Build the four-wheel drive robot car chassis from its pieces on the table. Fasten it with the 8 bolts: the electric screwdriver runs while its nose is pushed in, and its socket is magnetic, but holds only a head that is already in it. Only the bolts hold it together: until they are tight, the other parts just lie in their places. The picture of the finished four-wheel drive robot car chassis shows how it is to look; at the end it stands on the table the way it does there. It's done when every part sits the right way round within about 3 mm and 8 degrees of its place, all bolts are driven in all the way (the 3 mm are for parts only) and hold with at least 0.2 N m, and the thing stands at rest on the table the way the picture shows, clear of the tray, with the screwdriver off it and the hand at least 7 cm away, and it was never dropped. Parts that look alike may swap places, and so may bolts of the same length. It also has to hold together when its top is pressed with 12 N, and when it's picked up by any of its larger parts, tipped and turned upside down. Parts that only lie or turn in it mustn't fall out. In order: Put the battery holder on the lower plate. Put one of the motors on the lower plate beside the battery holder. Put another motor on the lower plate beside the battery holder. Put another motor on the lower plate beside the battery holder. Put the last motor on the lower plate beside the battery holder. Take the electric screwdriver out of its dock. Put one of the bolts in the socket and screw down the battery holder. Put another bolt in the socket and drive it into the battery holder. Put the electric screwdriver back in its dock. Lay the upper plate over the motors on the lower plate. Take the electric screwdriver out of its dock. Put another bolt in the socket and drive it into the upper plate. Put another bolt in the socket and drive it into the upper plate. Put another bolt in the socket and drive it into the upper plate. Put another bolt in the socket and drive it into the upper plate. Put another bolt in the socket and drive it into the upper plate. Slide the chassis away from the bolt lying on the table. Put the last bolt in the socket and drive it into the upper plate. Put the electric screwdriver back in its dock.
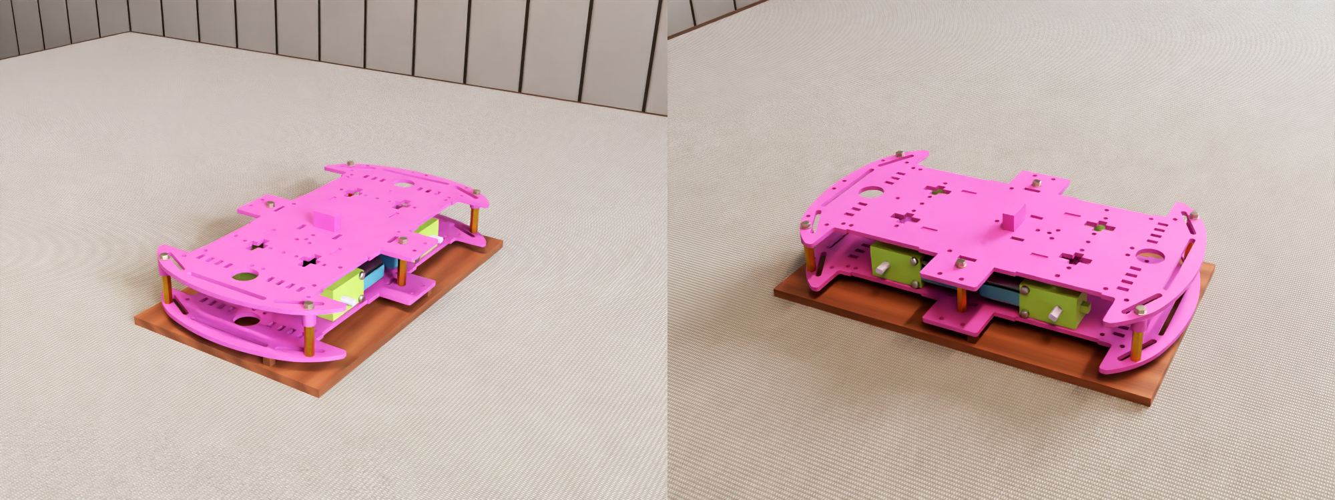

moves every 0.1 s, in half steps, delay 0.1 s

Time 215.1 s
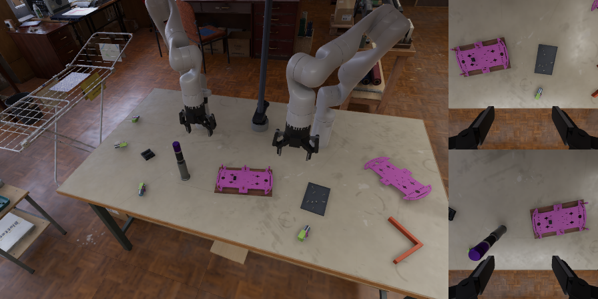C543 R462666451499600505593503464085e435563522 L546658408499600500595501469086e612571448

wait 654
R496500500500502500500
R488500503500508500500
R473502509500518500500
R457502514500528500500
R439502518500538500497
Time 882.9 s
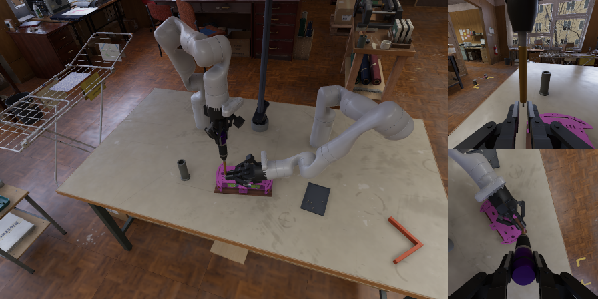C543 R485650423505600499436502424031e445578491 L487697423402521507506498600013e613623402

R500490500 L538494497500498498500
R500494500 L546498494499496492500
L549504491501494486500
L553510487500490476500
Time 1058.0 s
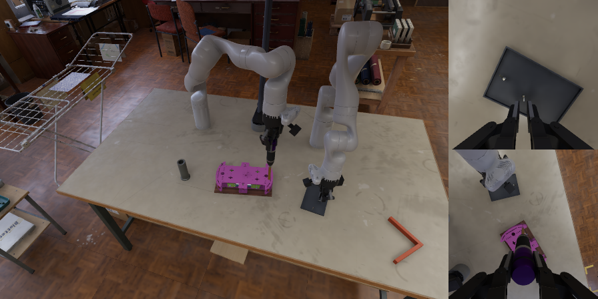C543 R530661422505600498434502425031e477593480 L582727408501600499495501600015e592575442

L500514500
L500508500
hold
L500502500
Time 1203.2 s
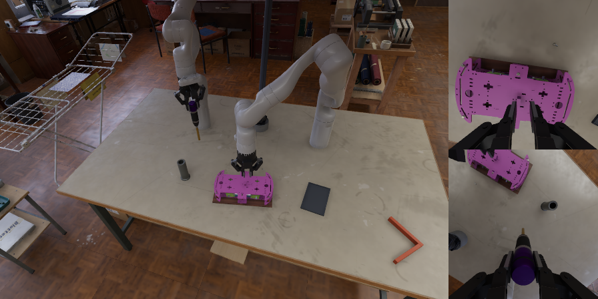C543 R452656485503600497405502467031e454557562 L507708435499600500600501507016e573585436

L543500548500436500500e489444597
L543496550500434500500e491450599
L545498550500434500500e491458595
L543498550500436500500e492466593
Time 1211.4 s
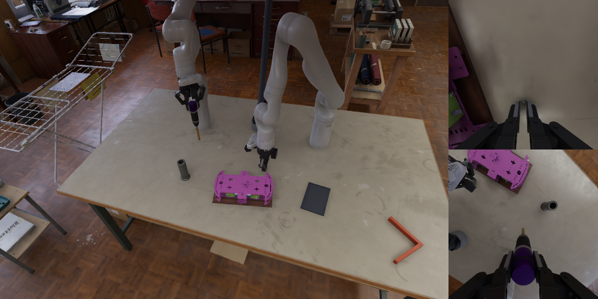C543 R452656484503600497405502467031e454557562 L527730458500600499537501593010e552576471

L500500500500500500503
L502500500500500500503
L502500500500500500497
hold
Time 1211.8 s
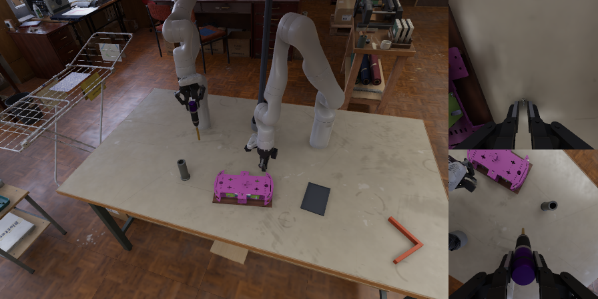C543 R452656484503600497405502467031e454557562 L527730458500600499537501593013e552576471

L500500500
hold
hold
hold
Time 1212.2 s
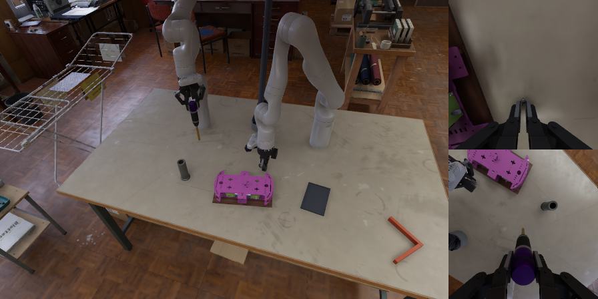C543 R452656484503600497405502467031e454557562 L527730458500600499537501593008e552576471

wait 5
L500500500500502500500
hold
L500502500500502500492
hold
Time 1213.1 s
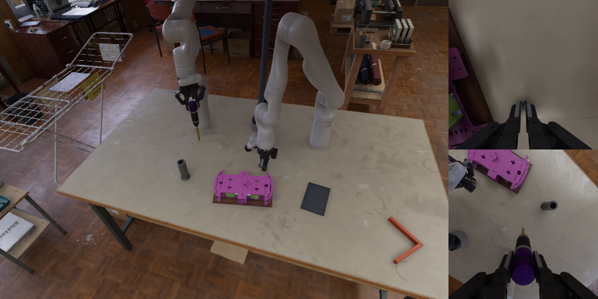C543 R452656484503600497405502467031e454557562 L527730458500600499538501593008e552576471

hold
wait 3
L500496500
L500482498
L500470498
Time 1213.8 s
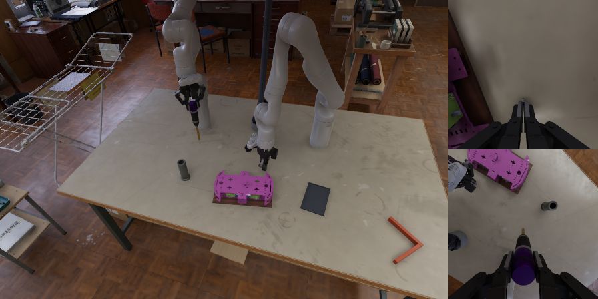C543 R452656484503600497405502467031e454557562 L527730458500600499538501592002e552576471

L500468500
L500478502
L498488500
hold
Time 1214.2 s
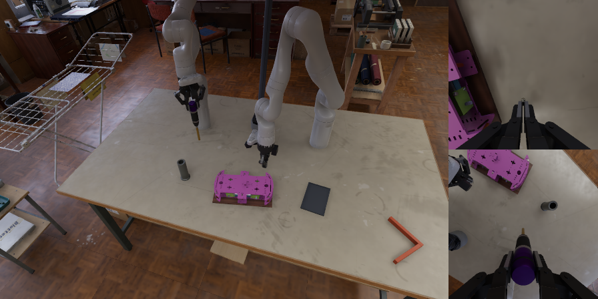C543 R452656484503600497405502467031e454557562 L527724458500600499538501592002e557572474

hold
hold
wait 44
L500498500
L500486500
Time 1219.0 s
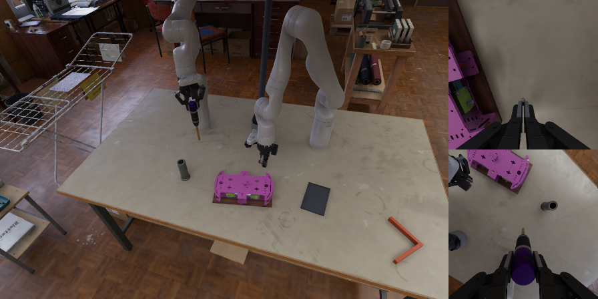C543 R452656484503600497405502467031e454557562 L527724458500600499538501592002e558572474

L500472500
L498450500
L498436500502502502500
L484428495505506510500
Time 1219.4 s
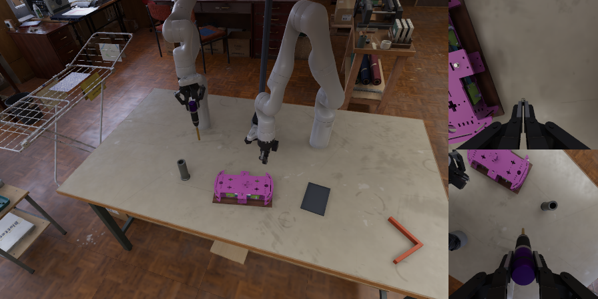C543 R452656484503600497405502467031e454557562 L527716458499600499538502592002e562569476

L473434492512512517500
L467456491516516525500
L465482489516516527500e549502439
L465496491516514527500e543512418
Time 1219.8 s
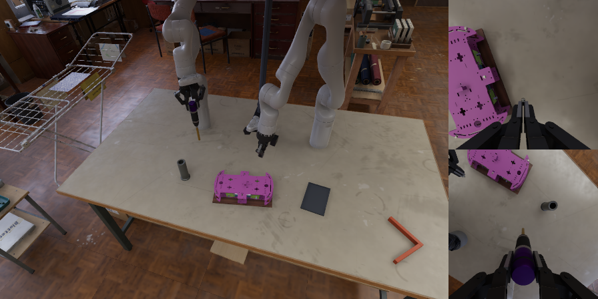C543 R452656484503600497405502467031e455557562 L522705457487599507546500589002e576564476

L463496491519516528500
L461498490521516528500e550530393
L459498488523518530500
L457496488525518532500
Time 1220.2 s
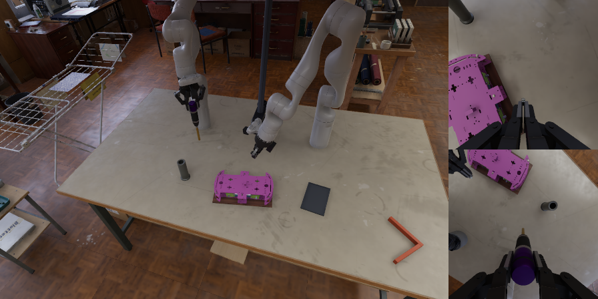C543 R452656484504600497405502467031e455557562 L514703456470593521556499583002e585568459

L455494486525518532500
L457496488527518530500
L457496488527520530500
L457496488529518530500
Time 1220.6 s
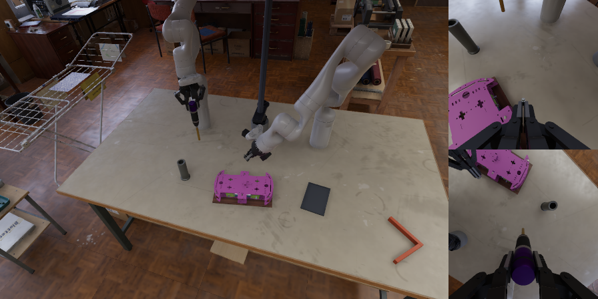C543 R452656484503600497405502467031e455557562 L506702453457580541568499574002e593579436

L457496488529518528500
L459496490530518523500
L461494490530518523500
L461496490530518521500
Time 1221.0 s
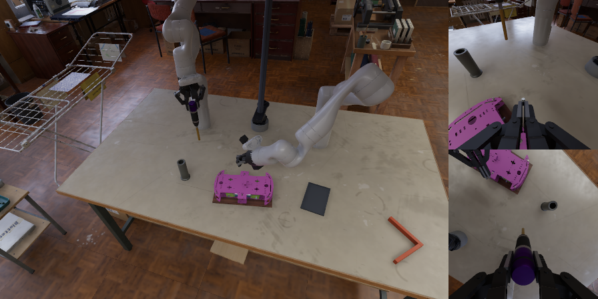C543 R452656484503600497405502467031e455557562 L497700451450561561577498564002e597599416

L461496490530518521500
L459496492532520519500
L461496492532518519500
L465498495530518517500
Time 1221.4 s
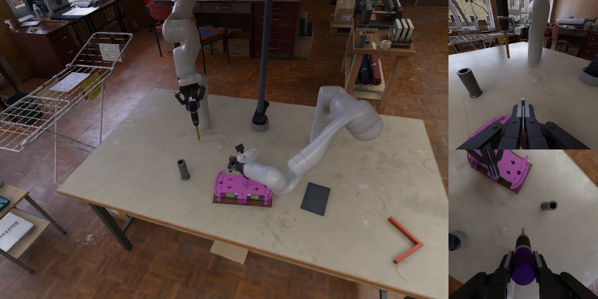C543 R452656484503600497405502467031e455557562 L490698448453539579585498552002e592622403

L473500494521512514500
L482500498515508509500
L490500499508504503500
L496500500504502502500
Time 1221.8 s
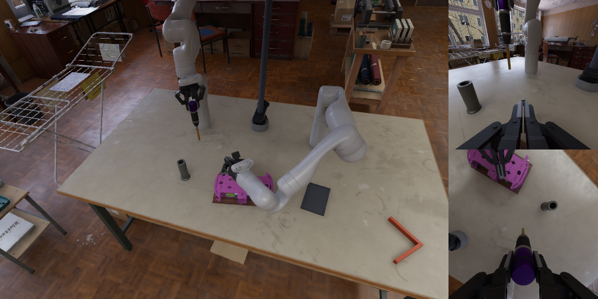C543 R452656484503600497405502467031e455557562 L485698447457524587589499545002e584640399

hold
hold
hold
hold
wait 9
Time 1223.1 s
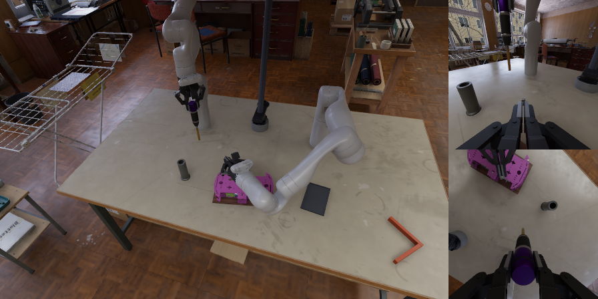C543 R452656484503600497405502467031e454557562 L485698447457523587589499545002e584641399

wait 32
R502496498
R507488493500504500500
R515474485500508500500
R526458474500514500500
R535450463500520500500
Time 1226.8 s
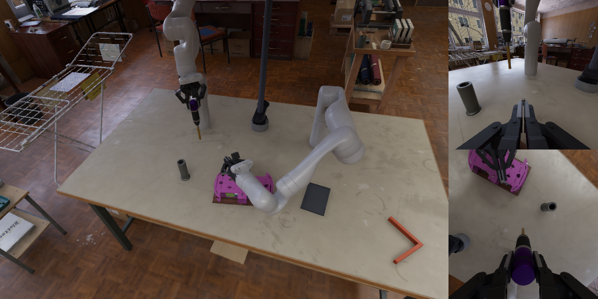C543 R454652482503600497404502472031e453557561 L485698447457523587589499545002e584641399

R538454458500522500500
R540462456500522500500
R542466454500522500500e471502442
R546478452500524500500
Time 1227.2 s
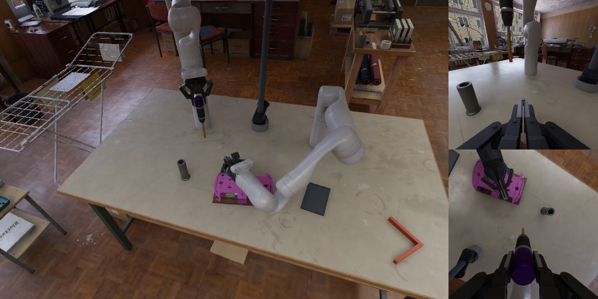C543 R462643474502600497401502487031e446557552 L485698447457523587589499545002e584641399

R550488449500526500500e492506434
R553496447498528500500
R557496443498530500500e516510432
R561500438498532500500e530514429
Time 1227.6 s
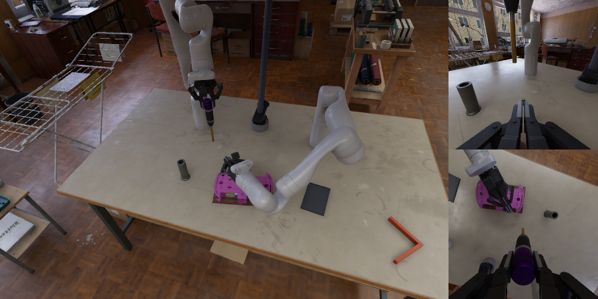C543 R473641463501600496400502507031e443559538 L485698447457523587589498545002e583641399

R559506440500530500500e536514432
R552512451498526500500
R531518469498516500500
R515520485498508500500
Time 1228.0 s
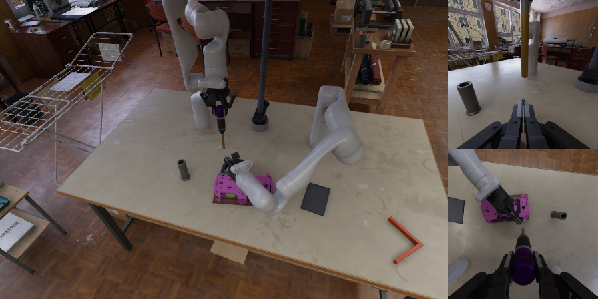C543 R484643452500600495404501527031e450562523 L485698447457523587589499545002e583642399

R504514496
hold
hold
hold
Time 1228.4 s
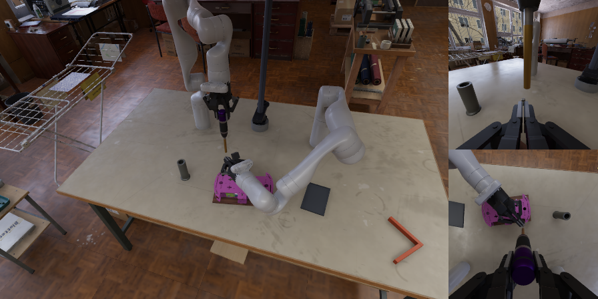C543 R485646451500600495404501529031e451562521 L485698447457523587589499545002e584641399

hold
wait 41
R498504496
R497514488
R495520488
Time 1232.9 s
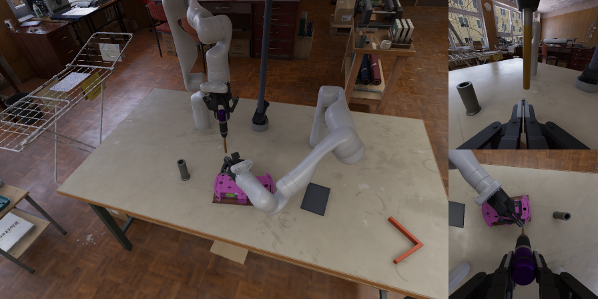C543 R485646450500600495404501529031e451562521 L485698447457523587589499545002e584641399

R497516494
R500510500
R500510500
R500508500500490498500
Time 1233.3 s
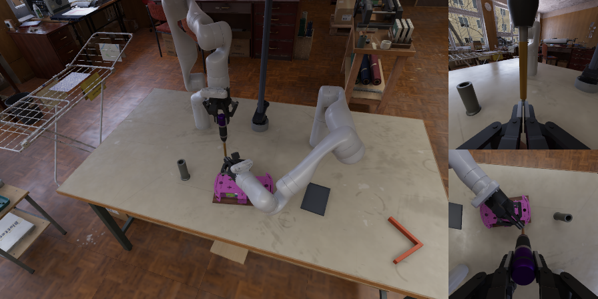C543 R484650449500600495404501529031e451563519 L485698447457523587589499545002e584641399

R500502500500474498500
R502500500500464500500
R502500500500462500500
R500500500500462500500
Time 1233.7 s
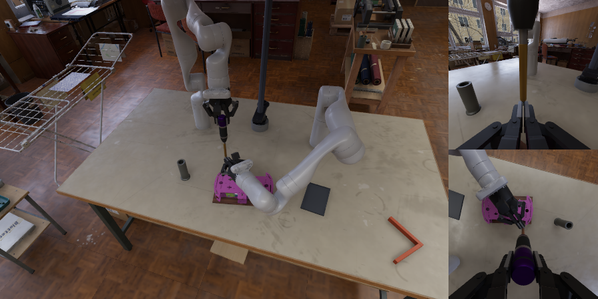C543 R485651449501600495401501511031e450563519 L485698447457523587589498545002e584641399

R500500500500464498500
R502500500500462500500
R502500500500462500500
R502500500500462498500
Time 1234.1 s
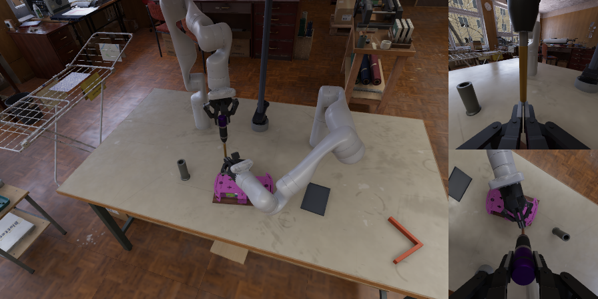C543 R485651449502600496402501483031e449563519 L485698447457523587589499545002e584641399

R500500500500464498500
R502500500500462498500
R502498500500462500500
R502498498500462498500
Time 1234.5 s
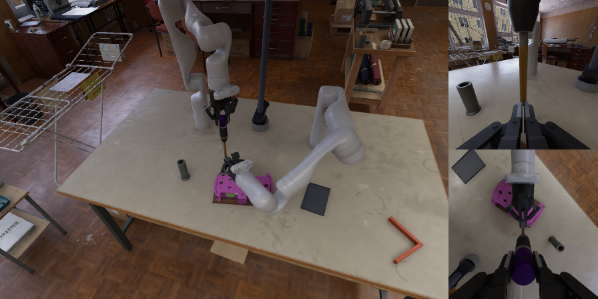C543 R485651448503600496410501456031e448563518 L485698447457523587589499545002e584641399

R500498498500464498500
R502498500500464498500
R502498500500462500500
R500498500500462498500
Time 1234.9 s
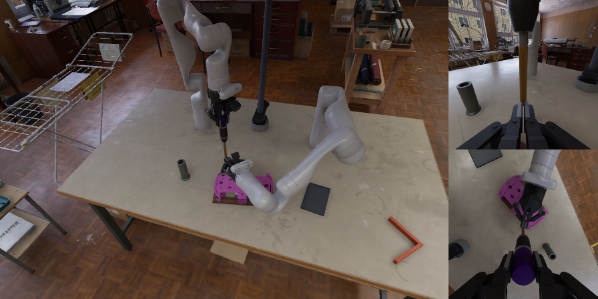C543 R485651448504600498425502434031e446564517 L485698447457523587589499545002e584641399

R500498500500462498500
R500498500500476498500
R502500500500494500500
R500500498500508498500
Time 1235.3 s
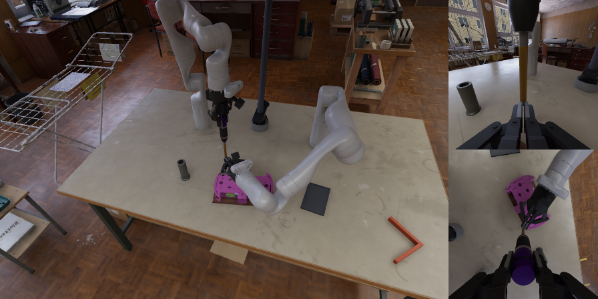C543 R486651448505600499441502419031e445564516 L485698447457523587589499545002e584641399

R500500500500512498500
R500500500498510498500
hold
R502498500
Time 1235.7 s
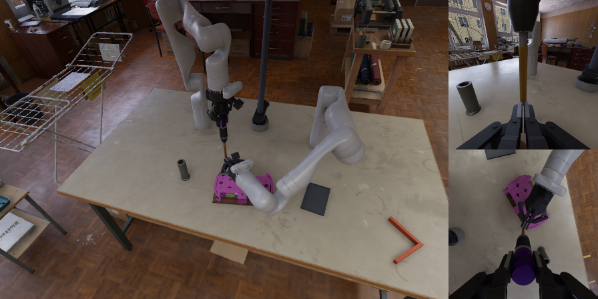C543 R485651448505600499436502423031e445564517 L485698447457523587589498545002e584641399

hold
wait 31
L498500502500500500514
L498500502500500500507
hold
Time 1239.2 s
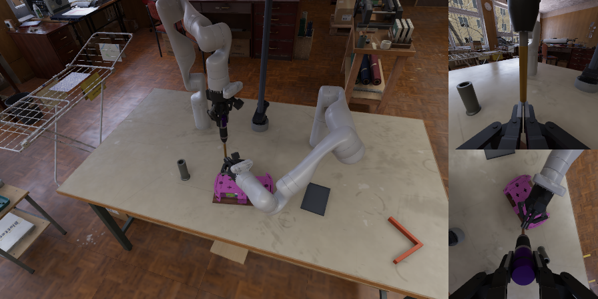C543 R486651448505600499436502423031e445564517 L485698447457523587589499545009e584641399

hold
hold
L502500498
hold
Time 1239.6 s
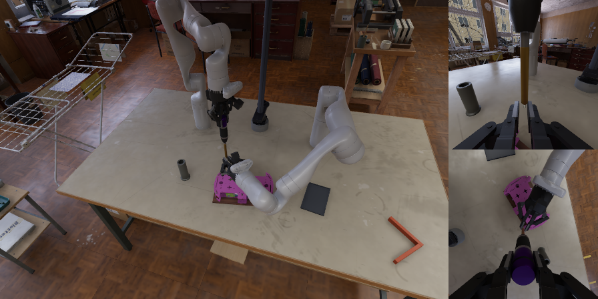C543 R486651448505600498436502423031e445564517 L485698447457523587590499545013e583641399

hold
R500496500 L502500496
R500492500 L503498490
R500488500 L508496481
